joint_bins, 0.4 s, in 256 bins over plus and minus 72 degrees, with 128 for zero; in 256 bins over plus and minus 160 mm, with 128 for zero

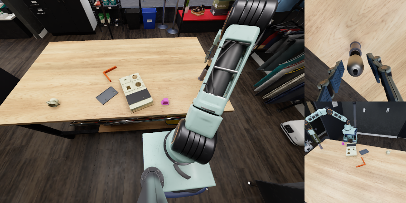R joints 29 49 -8 59 6 73 -6, 560 -350 944, -1 0 -100, 51 86 0, 57. Torso joints 308. Base. Camera -14 129 1427, 50 -5 -87, -9 -100 0

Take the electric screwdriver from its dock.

128 132 129 135 129 116 127 99 128 128 128 128
